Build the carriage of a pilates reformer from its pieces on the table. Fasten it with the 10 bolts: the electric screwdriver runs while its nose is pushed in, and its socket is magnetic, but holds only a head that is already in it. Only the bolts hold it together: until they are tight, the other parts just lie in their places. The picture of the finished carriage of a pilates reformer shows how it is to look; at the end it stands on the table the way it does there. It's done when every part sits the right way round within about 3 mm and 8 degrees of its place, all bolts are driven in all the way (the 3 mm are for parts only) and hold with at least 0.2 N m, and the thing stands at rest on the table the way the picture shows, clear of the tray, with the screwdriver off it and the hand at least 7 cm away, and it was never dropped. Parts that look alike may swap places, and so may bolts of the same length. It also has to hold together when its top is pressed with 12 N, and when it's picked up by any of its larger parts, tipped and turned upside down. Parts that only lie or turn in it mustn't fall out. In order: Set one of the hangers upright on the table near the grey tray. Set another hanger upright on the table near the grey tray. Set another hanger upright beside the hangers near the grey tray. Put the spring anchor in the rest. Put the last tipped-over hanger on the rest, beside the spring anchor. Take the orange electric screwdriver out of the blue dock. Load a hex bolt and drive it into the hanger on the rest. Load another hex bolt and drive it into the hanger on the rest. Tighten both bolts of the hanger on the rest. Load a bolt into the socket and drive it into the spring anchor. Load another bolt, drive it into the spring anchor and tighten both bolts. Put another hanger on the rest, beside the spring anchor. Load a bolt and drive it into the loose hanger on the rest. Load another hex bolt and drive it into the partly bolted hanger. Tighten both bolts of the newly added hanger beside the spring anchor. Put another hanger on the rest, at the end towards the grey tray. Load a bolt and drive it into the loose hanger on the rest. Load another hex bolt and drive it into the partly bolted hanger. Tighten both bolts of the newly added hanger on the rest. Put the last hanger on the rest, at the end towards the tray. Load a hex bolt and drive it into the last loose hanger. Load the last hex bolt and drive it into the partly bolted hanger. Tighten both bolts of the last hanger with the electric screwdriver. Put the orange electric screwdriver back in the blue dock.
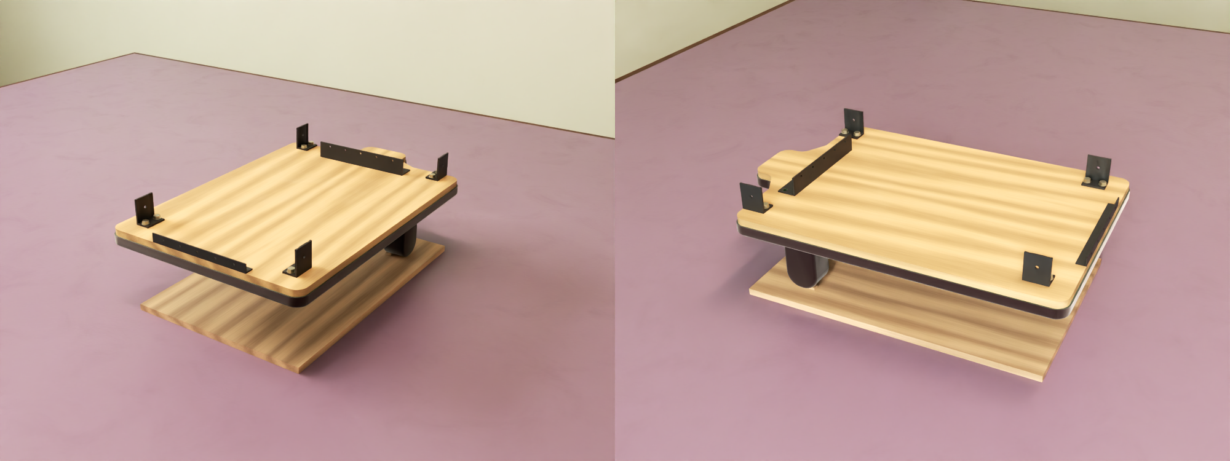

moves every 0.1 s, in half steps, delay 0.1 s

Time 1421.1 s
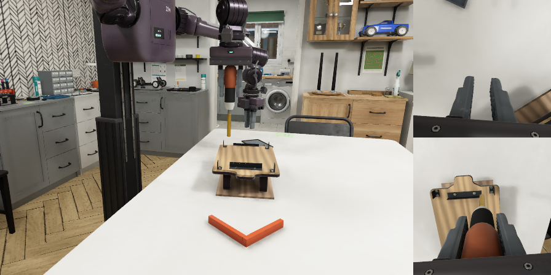C514 R516523456500600499401500511034e447429443 L546568560500600501564501423020e537471627

L514504522498464500500
L512504522500466500500
L512506524502466500500
L514506524500464500500
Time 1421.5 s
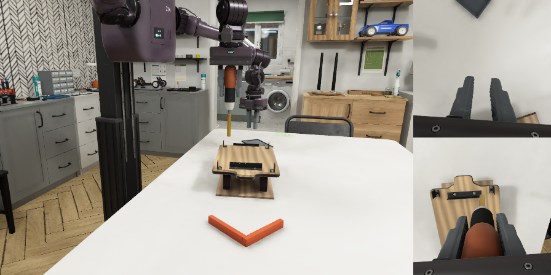C514 R516523456500600499401500511034e447429443 L550569565499600500584501446020e535472632

L514506522500464500500
L512506522500464500500e498500508
L512506522500464500500
L512504522500464500500
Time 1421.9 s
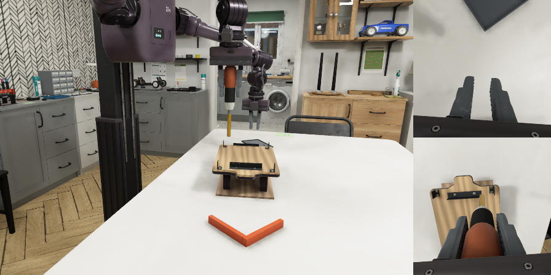C514 R516523456500600499401500511034e447430443 L554571570499600500596501472020e534473635

L512506522500464500500
L512508524500464500500
L514506524500464498500
L516504522500466498500
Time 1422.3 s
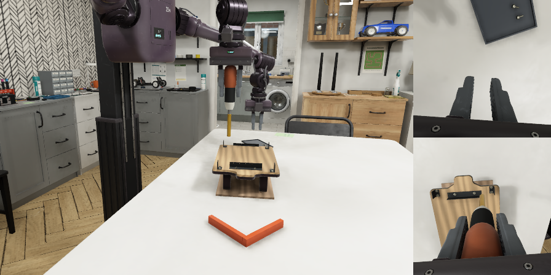C514 R516523456500600499401500511034e447430443 L557573574499600500600501496020e533474637

L514506522500466500500
L514506522500464500500
L514506522500464500500
L512508522500464500500
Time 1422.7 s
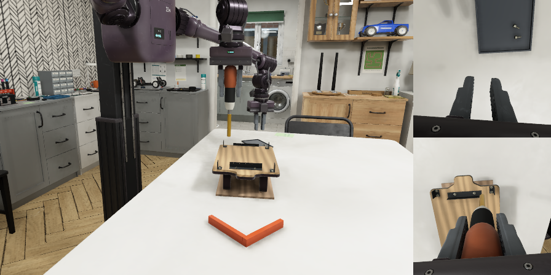C514 R516523456500600499401500511034e447430443 L560574578500600500597500523020e532475640

L512508522500464500500
L512508520500464500500
L512508522500464500500
L512508522500466498500e500500502
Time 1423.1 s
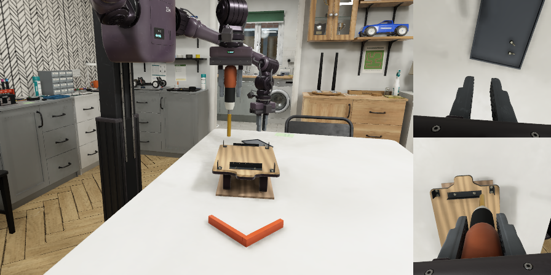C514 R516523456500600499401500511034e447430443 L564577584499600500585501552020e530477642

L512508522500464498500
L512508520500464500500
L512510522500464500500
L512510520500464500500
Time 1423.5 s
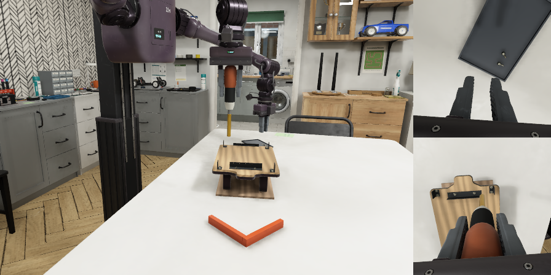C514 R516523456500600499401500511034e447430443 L567579588499600500571500571020e530477643

L510510520500464500500
L508512520500466500500
L508514520500466498500
L508516518500464498500
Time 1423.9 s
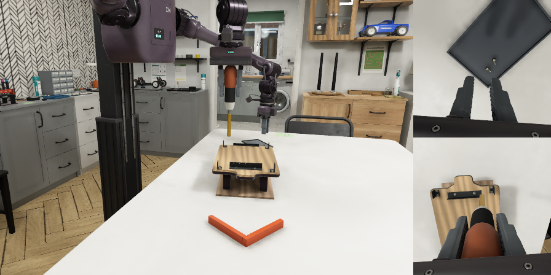C514 R516523456500600499401500511034e447430443 L570582592499600500549500587020e529479644

L510516518500464500500
L508516516500466500500
L506512512500470500500
L504510510500476500500
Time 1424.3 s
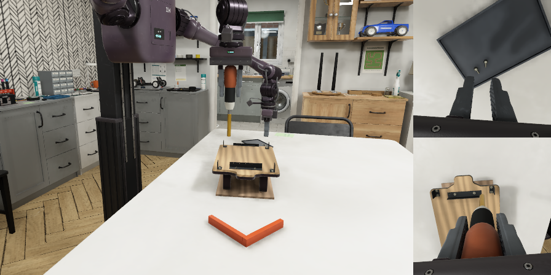C514 R516523456500600499401500511034e447430443 L572586596499600500521500598020e527482644

L504506506500484498500
L502502502500492498500
L500500502
hold
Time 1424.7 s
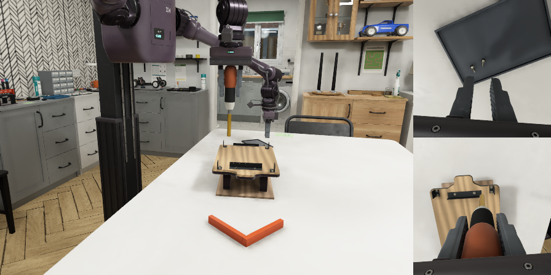C514 R516523456500600499401500511034e447430443 L573587596500600500513500599020e527482644

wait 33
L494500500500500500491
L486508502500502500500
L478518504500504500500
L470526507498506500500
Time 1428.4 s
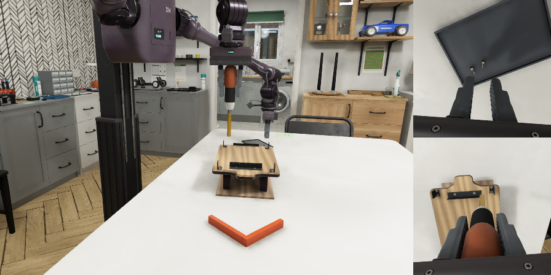C514 R516523456500600499401500511034e447430443 L572588597500600500514500599011e526483644

L472528506498506500500
L480528504500504500500
L490522500
L494516500
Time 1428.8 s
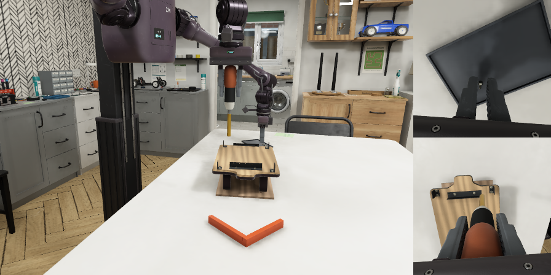C514 R516523456500600499401500511034e447430443 L567594598500600499518501598011e525485645

L498510500
L498504500
hold
L498500500500500500489
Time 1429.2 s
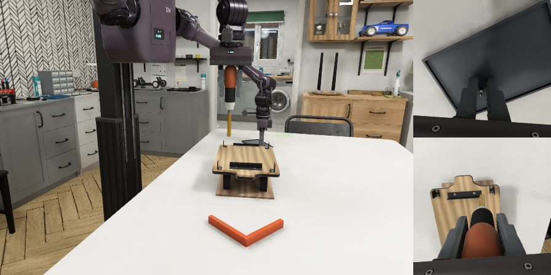C514 R516523456500600499401500511034e447430443 L567597598500600500518500598011e525486644

hold
L498498500
hold
hold
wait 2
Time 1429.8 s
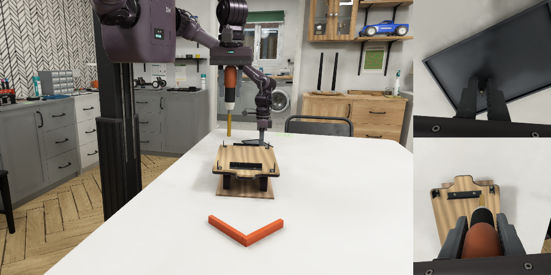C514 R516523456500600499401500511034e447430443 L567597597500600500518500598011e525486644

hold
hold
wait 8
L498494500
L496490502
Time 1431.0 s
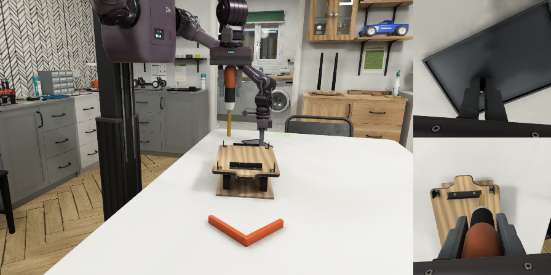C514 R516523456500600499401500511034e447430443 L567597597500600500518500598006e525486644

L494488506
L490490510
L486494512
L488500512
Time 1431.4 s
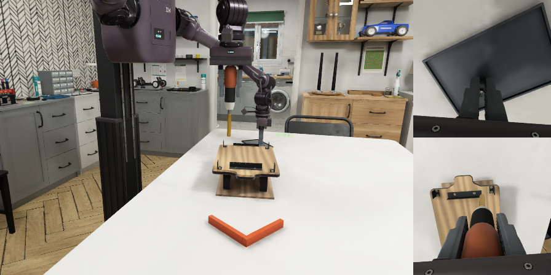C514 R516523456500600499401500511034e447430443 L566595599500600500518500598006e524485647

L492506508
L494508504
L496506502
hold
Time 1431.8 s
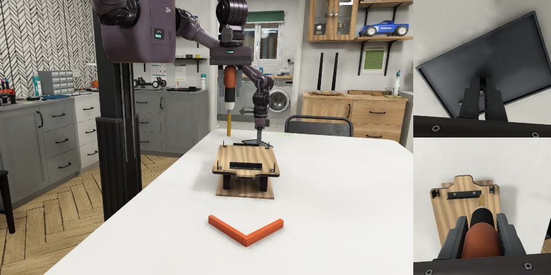C514 R516523456500600499401500511034e447430443 L564596600500600500518501598006e523485648

L496500500
hold
hold
hold
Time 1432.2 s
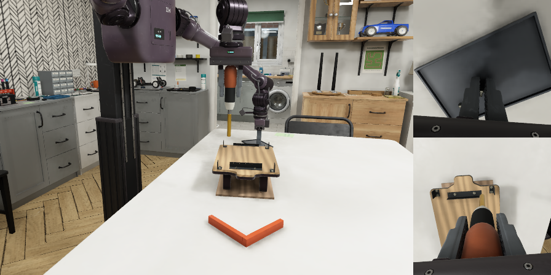C514 R516523456500600499401500511034e447430443 L564597600500600500518500598006e523486648

hold
hold
L498498502500500500514
L498498502500500500506
hold
L498498500
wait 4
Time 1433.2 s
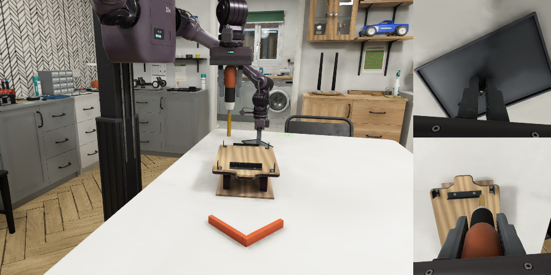C514 R516523456500600499401500511034e447430443 L564597601499600500518500598012e523486647

hold
L498494500
L500490500500500500506
L504482500
L510478498
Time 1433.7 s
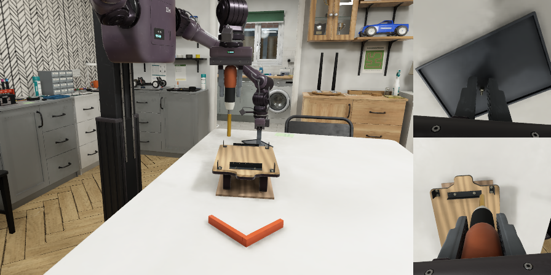C514 R516523456500600499401500511034e447430443 L565596600499600500518500598012e524485648

L520478496
L524480496
L522484496
L514490498
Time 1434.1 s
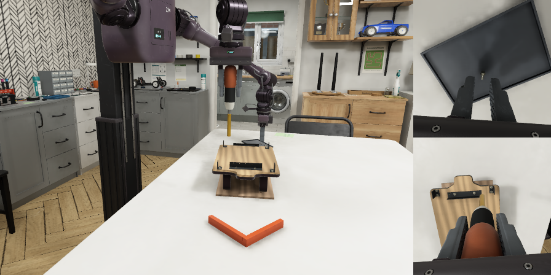C514 R516523456500600499401500511034e447430443 L569592600499600500518501598018e525484647

hold
L500496500
L498498500
hold
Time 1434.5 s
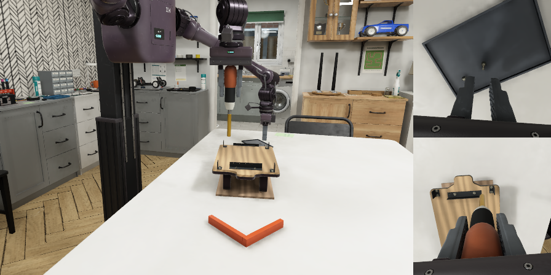C514 R516523456500600499401500511034e447430443 L571591599499600500518500598018e526484645

hold
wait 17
L498498500500500498491
L494502502
L490510502
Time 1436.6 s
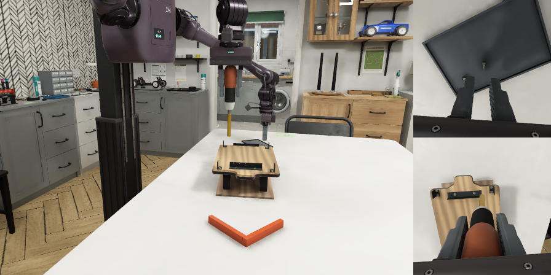C514 R516523456500600499401500511034e447430443 L571591599500600500518500598018e525484646

L490516502
L492520504
L492520504
L494516502
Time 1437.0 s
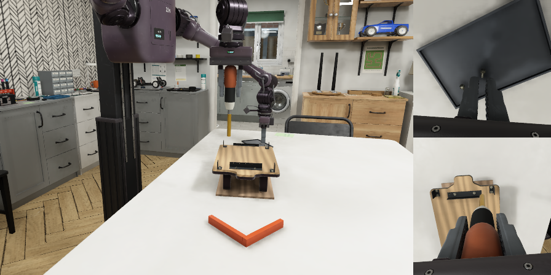C514 R516523456500600499401500511034e447430443 L569595600500600500518500598008e525486645

L498510500
L498506498
hold
hold
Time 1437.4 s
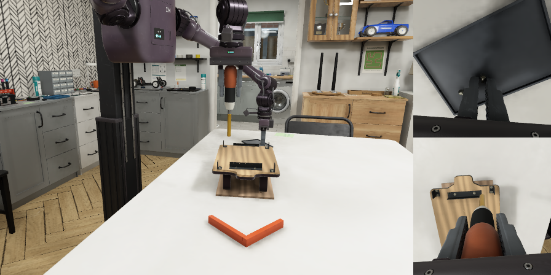C514 R516523456500600499401500511034e447430443 L569597600500600500518500598008e525487644

L498498502
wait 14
L498498500500500500492
hold
hold
hold
hold
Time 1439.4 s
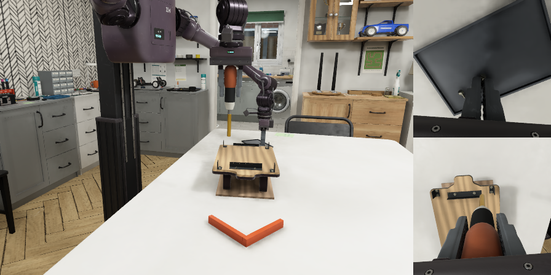C514 R516523456500600499401500511034e447430443 L569597600500600500518500598002e525487644

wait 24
L498496502
L498492502
L498486500500502500500
L498482498498506498500
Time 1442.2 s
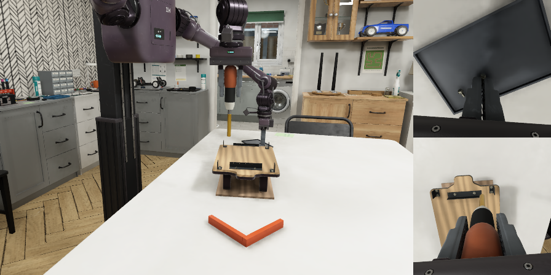C514 R516523456500600499401500511034e447430443 L569596600500600500519500598002e525486645

L496480496496514498500
L496478494494522496500
L494476492492528494500e500480514
L492476488490532494500
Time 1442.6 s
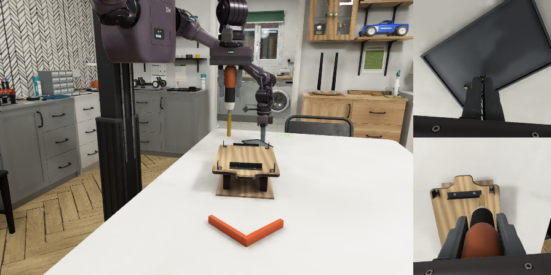C514 R516523456500600499401500511034e447430443 L569592599503600495534503594002e524482649

L492478486490534494500
L492480486492534494500
L494482484492534492500
L492484484492534492500
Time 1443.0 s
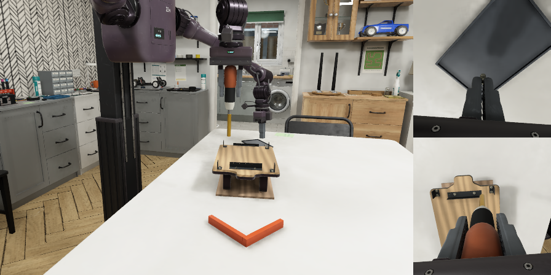C514 R516523456500600499401500511034e447430443 L567587595505599488557507582002e522479653

L490486482490534490500
L490486482492534490500
L488486482492532490500
L488486480492532488500
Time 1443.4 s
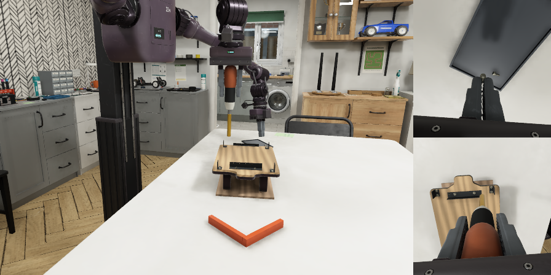C514 R516523456500600499401500511034e447430443 L566584591508598479577507564002e521477656

L486488480494534488500
L490488480494534488500
L490488480492532486500
L488488480492532486500
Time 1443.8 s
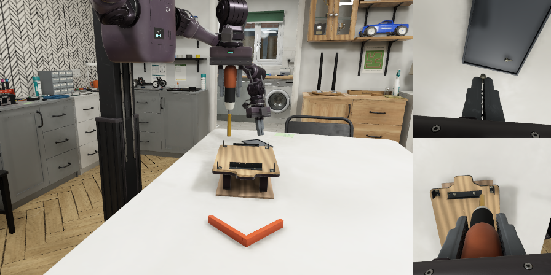C514 R516523456500600499401500511034e447430443 L563582587511595472591502542002e519476659

L488488480494532486500
L488488476494532484500
L488490478494532484500
L488492478494532484500
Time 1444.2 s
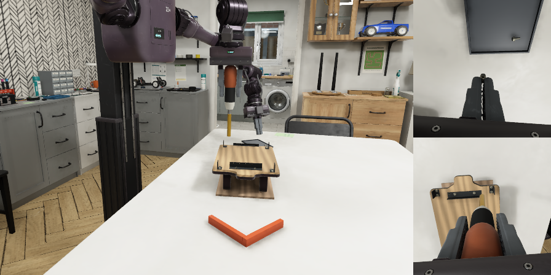C514 R516523456500600499401500511034e447430443 L561580582514592464598492518002e518475661

L488492480496532482500e502494500
L488492480496532482500
L490490480496530482500
L486492478496530480500
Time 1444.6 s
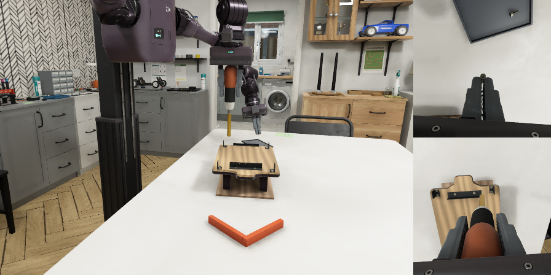C514 R516523456500600499401500511034e447430443 L559579577517589458598479495002e517474662

L488494478494530480500
L488494480496530480500
L488492480496530480500
L488492480496528478500
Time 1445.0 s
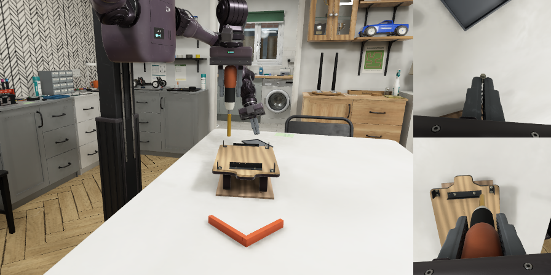C514 R516523456500600499401500511034e447430443 L557577572519585450590464474002e516474663

L488492478496528478500
L488492478498528478500
L486492478498528476500
L486492478498526476500
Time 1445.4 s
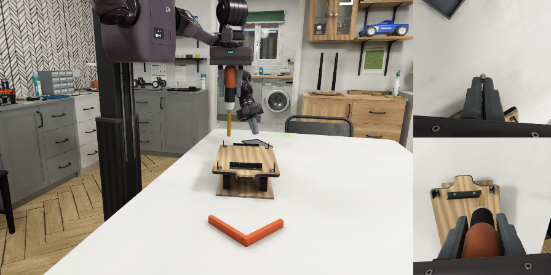C514 R516523456500600499401500511034e447430443 L555576568522581445577451459002e516475663

L488492480498526476500
L488492480498526476500
L488492480498526474500
L488492480498526474500
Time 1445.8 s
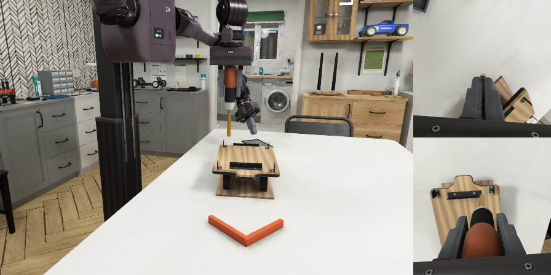C514 R516523456500600499401500511034e447430443 L552575563524575439556438446002e515475663

L488494480498526474500
L488494480498524474500
L488494480498524472500e508504490
L486492478498524472500
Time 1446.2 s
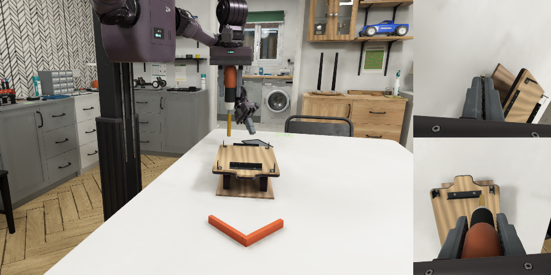C514 R516523456500600499401500511034e447430443 L550573558527568432528427437002e516477662

L488494478500522472500
L488496478500522472500
L488494478499522470500
L486494480499520470500
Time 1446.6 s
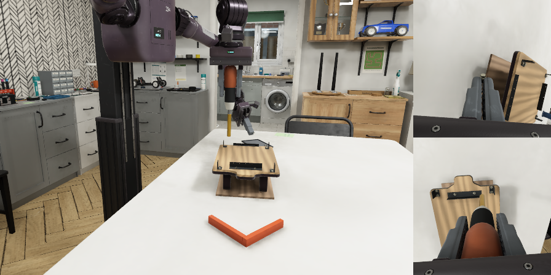C514 R516523456500600499401500511034e447430443 L547572553529562427500424435002e517479660

L486494480499520470500
L486494480499520470500
R498494506 L486494480499520470500
R500490518500496500500 L486494480499518470500
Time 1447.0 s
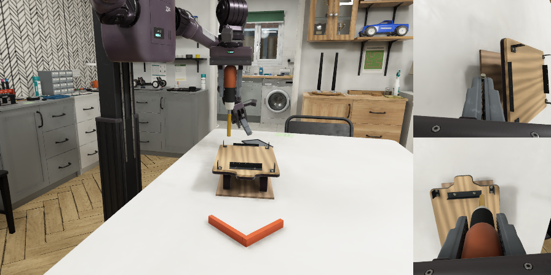C514 R516523456500600499401500511034e447429443 L544571549531555422473427437002e517481658

R507484538500492500500 L488492480499518468500
R513480558500488500500 L488494480501518468500
R517482576500484500500 L488496480501516468500
R520486590500482500500 L488494480499516468500
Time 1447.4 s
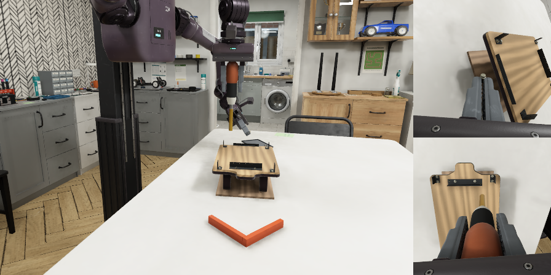C514 R519519468500600499400500502034e452428446 L542570544533548419448437442002e518485655

R522492596500480500500 L488494480499516468500e510512480
R522496600500480500500 L488494480501514468500
R522498600500480500500e557492547 L488494480501514466500
R520498598500480500500 L484496480501514466500
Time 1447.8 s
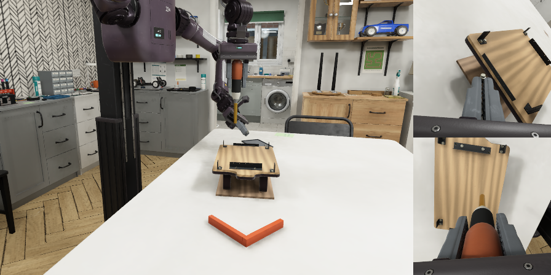C514 R524519487500600498401500489034e461426452 L540569540534541415430451448002e519487652

R520502596502480500500 L486496480501512466500
R520508594502480500500 L486498478501512466500
R520514594500480498500e553504561 L486498480501512466500
R520518594500480498500 L488498480501510466500
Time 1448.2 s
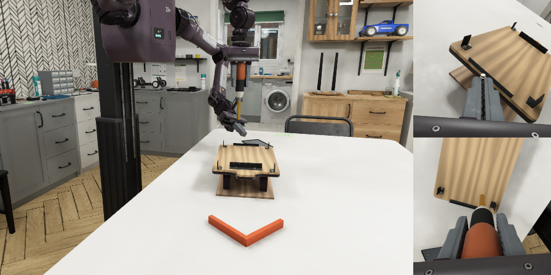C514 R530521511500600499404499471034e475426467 L537569535535532412414475456002e520492647

R518522590500480500500 L488498482501510466500
R515524576500482500500 L488498484501508470500
R513522558502486498500 L488498486502508476500
R509516536502492498500 L492498488502506484500
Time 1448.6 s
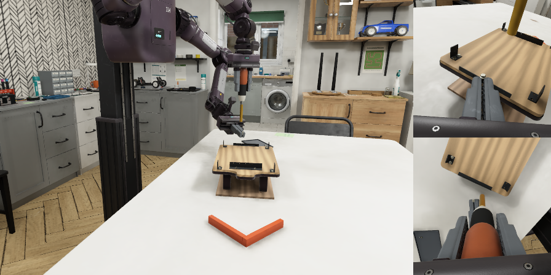C514 R534526527500600498408499460034e483429477 L535569532536526410408494462002e520495644

R502512518500496500500 L494498492500502490500
hold
hold
hold
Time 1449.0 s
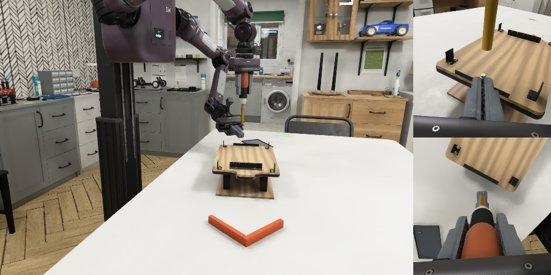C514 R535529530500600499410499457034e486431482 L535569531536524410407500463002e519497642

hold
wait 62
R498502500
R498508500
R498516500
